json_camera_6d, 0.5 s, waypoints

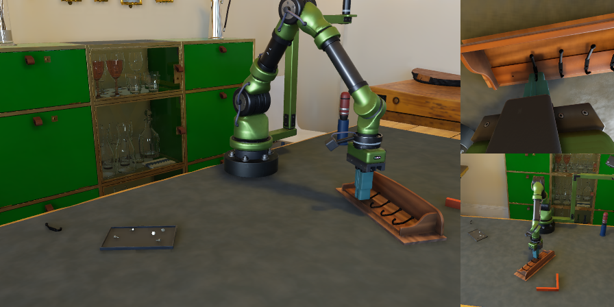R 328 99 1089, 1 96 29, 25 28 -93, 4. Camera 443, 0 -96 -29
{"arm": {"position": [0.328, 0.099, 1.089], "rotation": [0.967, -0.081, 0.240, 0.253, 0.276, -0.927], "gripper": 0.004}}

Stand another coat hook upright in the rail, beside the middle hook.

{"arm": {"position": [0.328, 0.103, 1.090], "rotation": [0.967, -0.081, 0.240, 0.253, 0.276, -0.927], "gripper": 0.028}}
